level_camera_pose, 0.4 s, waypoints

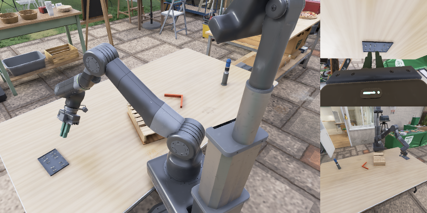R -497 789 792, -31 80 -52, 85 0 -52, 10. Base. Camera 1645, 0 61 79, 100 0 0
R376697448469580448585500448010 B500500500

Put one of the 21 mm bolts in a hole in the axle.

R360712433453562437580500440010
